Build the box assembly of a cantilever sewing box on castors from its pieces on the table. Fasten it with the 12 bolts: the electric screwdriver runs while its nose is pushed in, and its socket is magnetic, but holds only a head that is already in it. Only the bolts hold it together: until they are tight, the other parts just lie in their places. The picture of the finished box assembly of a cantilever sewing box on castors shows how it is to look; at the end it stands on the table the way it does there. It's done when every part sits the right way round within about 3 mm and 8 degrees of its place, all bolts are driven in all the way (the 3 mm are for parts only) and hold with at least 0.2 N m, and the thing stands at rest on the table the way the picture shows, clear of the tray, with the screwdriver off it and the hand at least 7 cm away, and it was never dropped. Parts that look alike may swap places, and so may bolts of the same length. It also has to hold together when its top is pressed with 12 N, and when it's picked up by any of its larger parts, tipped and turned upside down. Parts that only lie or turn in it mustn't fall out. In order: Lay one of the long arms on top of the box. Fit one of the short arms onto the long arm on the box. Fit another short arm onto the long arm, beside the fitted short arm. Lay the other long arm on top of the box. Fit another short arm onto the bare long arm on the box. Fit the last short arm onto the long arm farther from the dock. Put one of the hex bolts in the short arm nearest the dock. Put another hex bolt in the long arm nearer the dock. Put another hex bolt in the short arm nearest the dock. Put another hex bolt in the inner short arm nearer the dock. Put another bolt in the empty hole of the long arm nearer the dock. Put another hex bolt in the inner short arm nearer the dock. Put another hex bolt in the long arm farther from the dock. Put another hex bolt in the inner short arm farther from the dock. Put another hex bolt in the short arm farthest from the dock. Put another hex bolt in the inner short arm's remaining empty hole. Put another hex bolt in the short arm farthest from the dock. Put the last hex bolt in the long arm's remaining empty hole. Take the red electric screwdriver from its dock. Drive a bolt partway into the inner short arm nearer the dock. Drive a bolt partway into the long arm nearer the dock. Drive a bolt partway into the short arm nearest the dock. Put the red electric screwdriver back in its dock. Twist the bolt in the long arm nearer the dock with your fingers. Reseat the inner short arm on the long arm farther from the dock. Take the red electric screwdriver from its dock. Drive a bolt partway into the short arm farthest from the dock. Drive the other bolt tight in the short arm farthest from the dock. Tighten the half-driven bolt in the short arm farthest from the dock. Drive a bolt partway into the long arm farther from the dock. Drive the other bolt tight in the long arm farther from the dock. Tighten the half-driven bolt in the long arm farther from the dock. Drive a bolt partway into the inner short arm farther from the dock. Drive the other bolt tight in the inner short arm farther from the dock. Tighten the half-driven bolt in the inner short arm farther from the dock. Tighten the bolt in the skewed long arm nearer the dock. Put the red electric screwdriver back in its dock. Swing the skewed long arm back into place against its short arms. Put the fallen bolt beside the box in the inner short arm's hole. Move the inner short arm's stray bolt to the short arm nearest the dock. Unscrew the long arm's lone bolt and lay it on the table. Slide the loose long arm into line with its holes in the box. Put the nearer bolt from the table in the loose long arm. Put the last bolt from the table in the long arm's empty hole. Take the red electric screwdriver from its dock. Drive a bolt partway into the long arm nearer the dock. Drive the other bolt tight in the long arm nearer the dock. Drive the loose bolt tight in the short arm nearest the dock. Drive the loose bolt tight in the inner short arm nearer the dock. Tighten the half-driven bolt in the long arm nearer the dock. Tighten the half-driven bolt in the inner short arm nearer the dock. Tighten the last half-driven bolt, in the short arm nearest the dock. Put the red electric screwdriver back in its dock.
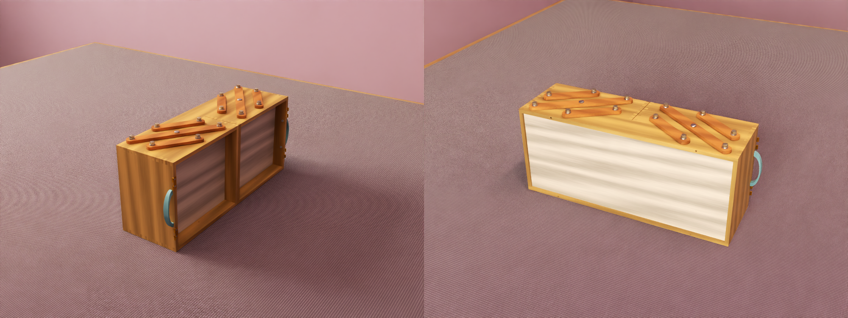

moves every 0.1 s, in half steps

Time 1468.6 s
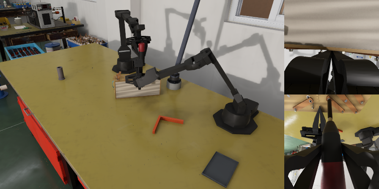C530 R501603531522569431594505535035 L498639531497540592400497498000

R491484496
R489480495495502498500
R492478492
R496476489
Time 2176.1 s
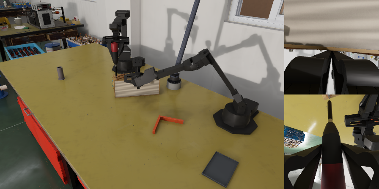C530 R463599517496569428600505499036 L496639533498540591400496499000

hold
hold
hold
hold
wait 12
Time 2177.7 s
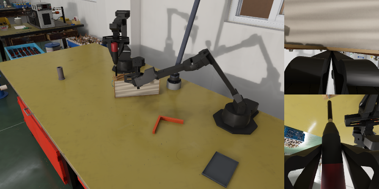C530 R463599517496569428600505500036 L496639533498540591400496499000

hold
hold
hold
hold
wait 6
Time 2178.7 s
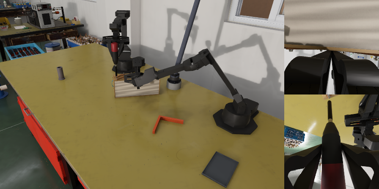C530 R463599517496569428600505500036 L496639533498540591400496499000

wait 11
R506466496
R505464502
R507464510489498500500
R507466510
R507468510
R506468505
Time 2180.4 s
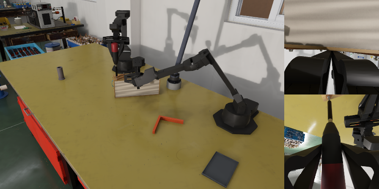C530 R463599518496570428600505500036 L496639533498540591400496499000

R507468503
R505468502
R505468502
R505468502
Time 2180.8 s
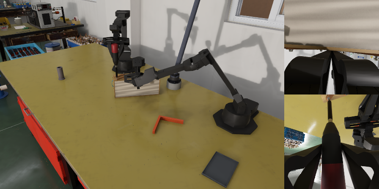C530 R463601518496569428600505500036 L496639533498540591400496499000

R505470502
hold
R506468501
R506468501
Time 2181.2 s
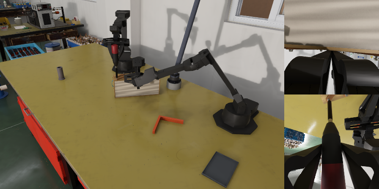C530 R463602518496569428600505500036 L496639533498540591400496499000

hold
R506468501
hold
R506466501
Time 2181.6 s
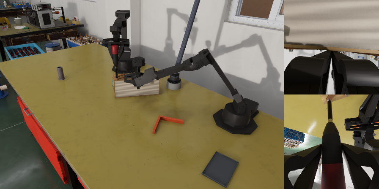C530 R463602518496569428600505500036 L496639533498540591400496499000

hold
hold
hold
hold
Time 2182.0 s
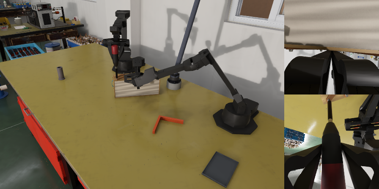C530 R463603518496569428600505500036 L496639533498540591400496499000

hold
hold
hold
R504468500
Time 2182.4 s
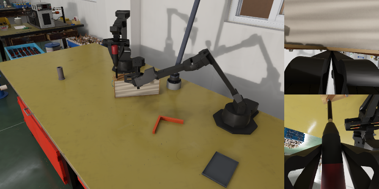C530 R463603518496569428600505500036 L496639533498540591400496499000

R502478496494500499500
R500482496
R495482496
R493480497
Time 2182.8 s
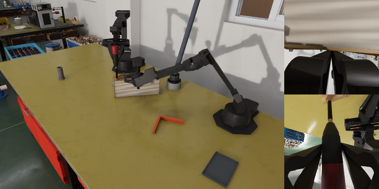C530 R464603518496569428600505500036 L496639533498540591400496499000

R492478499
R491478500493502501500
R490474502
R489474504493504501500
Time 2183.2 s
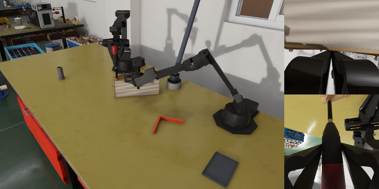C530 R463603518497569428600505500036 L496639533498540591400496499000

R489472504
R489472504
R489472504
hold
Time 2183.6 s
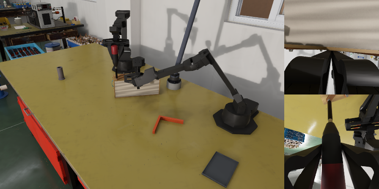C530 R463603518496569428600505499036 L496639533498540591400496499000

R489472504
R492474503
R498480499495500502500
R500482496
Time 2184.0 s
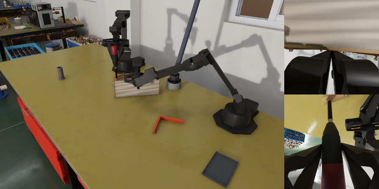C530 R463603518496569428600505499036 L496639533498540591400496499000

R495482496
R493482497
hold
R495482498
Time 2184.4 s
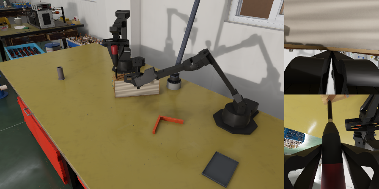C530 R463603518496569428600505500036 L496639533498540591400496499000

R499482497
R503482497496500500500
R506482496
hold
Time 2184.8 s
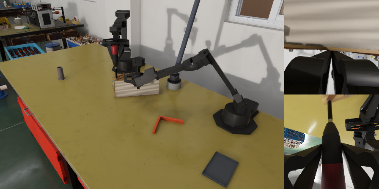C530 R463603518496569428600505499036 L496639533498540591400496499000

hold
R502482496
R497482497
R494482495494502499500
R493482497
hold
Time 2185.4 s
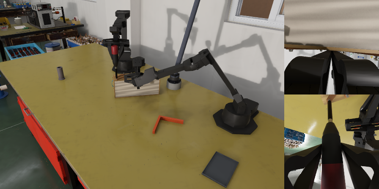C530 R463603518496569428600505500036 L496639533498540591400496499000

R495482496
hold
hold
R497482497496500500500
hold
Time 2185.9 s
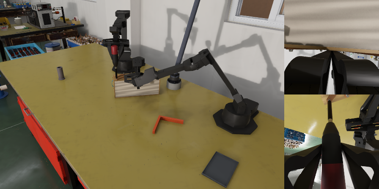C530 R463603518496569428600505499036 L496639533498540591400496499000

hold
hold
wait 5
R496478500494502499500
R495476502
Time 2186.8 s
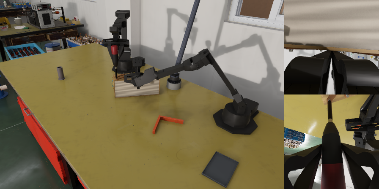C530 R463603518496569428600505499036 L496639533498540591400496499000

R493478501
R492480499
R497478501494500499500
R502476505
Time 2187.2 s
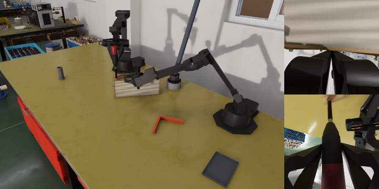C530 R463603518496569428600505499036 L496639533498540591400496499000

hold
R506474505
R506474501493498501500
R507474494
hold
R508474492
R503474493
R498474490494500499500
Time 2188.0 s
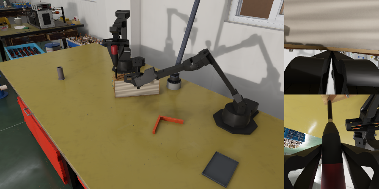C530 R463603518496569428600506499036 L496639533498540591400496499000

R495474491
R494474493492502499500
R495474498
R495474502
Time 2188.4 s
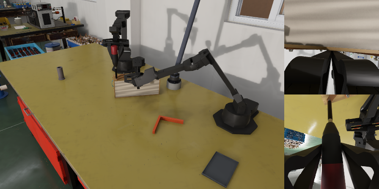C530 R463603518496570428600505499036 L496639533498540591400496499000

R498474504491500500500
R503476503
R504478502494500499500
R503482497
hold
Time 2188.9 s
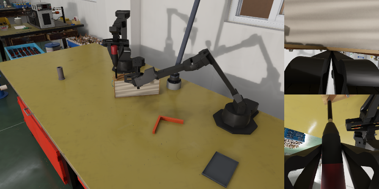C530 R463603518496569428600505499036 L496639533498540591400496499000

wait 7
R502482496
R497480501
R495480502494502499500
R494482499
R495484498
hold
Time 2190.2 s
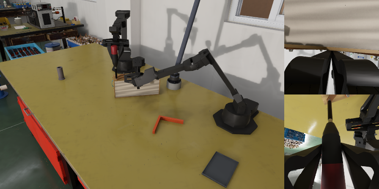C530 R463603518496569428600505499036 L496639533498540591400496499000

R497484497
R503484497496500500500
R508484497496498500500
hold
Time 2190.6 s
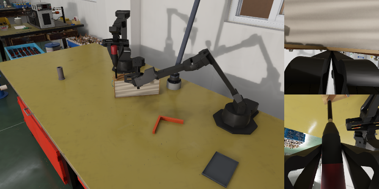C530 R463603518496569428600505499036 L496639533498540591400496499000

hold
hold
R506484496
R502484496496500500500
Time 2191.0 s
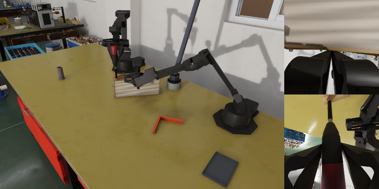C530 R463603518496569428600505499036 L496639533498540591400496499000

R497484497
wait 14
R499484497
R502480501494500499500
R505480502
R505480502494498499500
hold
R507484499496498500500
R508484497
hold
R505482498
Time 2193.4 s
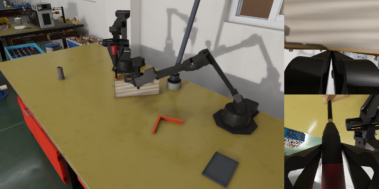C530 R463603518496569428600505499036 L496639533498540591400496499000

R499480502494500499500
R498478505494502499500
R496478505
R495478502
R495476498
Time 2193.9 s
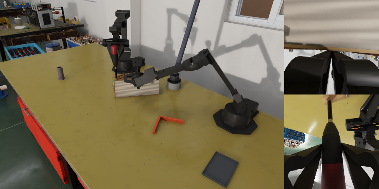C530 R463603518496569428600505499036 L496639533498540591400496499000

R494476495
R492476492
R495476491
R501474492494500499500
R504474491
R506474492493498501500
R507474494
R506476501
R503476503
R497476503494500499500
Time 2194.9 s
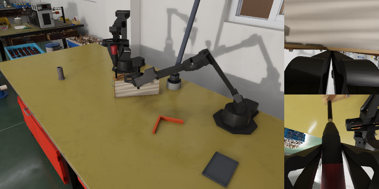C530 R463603518496569428600505499036 L496639533498540591400496499000

R495478502
R495480498
R495482496
hold
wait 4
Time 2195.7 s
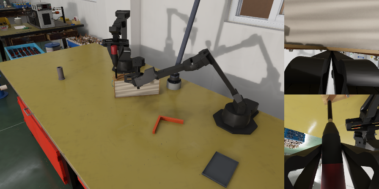C530 R463603518496569428600505499036 L496639533498540591400496499000

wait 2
R499480497
R504478502
R505478502494498499500
R507482499
hold
R505482498
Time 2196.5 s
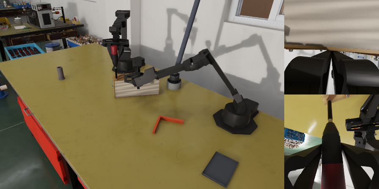C530 R463603518496569428600505499036 L496639533498540591400496499000

R503482497496500500500
R496482498
R495482498496502500500
R493482497
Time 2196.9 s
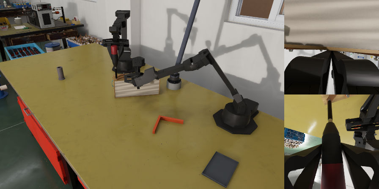C530 R463603518496569428600505499036 L496639533498540591400496499000

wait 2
R497482497
R502482496496500500500
R505482498
hold
R506482496
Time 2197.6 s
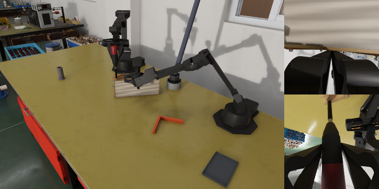C530 R463603518496569428600505499036 L496639533498540591400496499000

R504482495
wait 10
R502480495
R502468495491498500500
R505454494489498500500
R506448492
R507444490
R508444488490498502500
